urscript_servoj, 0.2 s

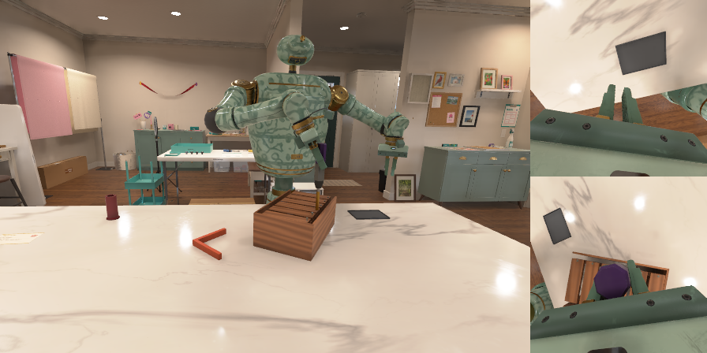R joints 68 33 -61 93 102 -92 11, 535 -91 266, 18 44 -88, 93 -37 0, 30. L joints 32 60 -35 119 107 -122 44, 379 330 188, 0 -1 -100, -64 -77 1, 13. Torso joints 386. Base. Camera 1278 -523 417, -93 30 -23, 31 95 2
servoj([1.1793, 0.5685, -1.0613, 1.6296, 1.7816, -1.5970, 0.1968]) # right
rq_move(185) # right
servoj([0.5566, 1.0468, -0.6117, 2.0683, 1.8602, -2.1326, 0.7763]) # left
rq_move(224) # left
set_torso([0.386])
set_base([0.000, 0.000, 0.0000])

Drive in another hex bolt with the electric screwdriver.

servoj([1.1178, 0.6267, -1.0122, 1.6856, 1.7612, -1.5214, 0.1361]) # right
rq_move(254) # right
servoj([0.5587, 1.0461, -0.6134, 2.0687, 1.8615, -2.1348, 0.7790]) # left
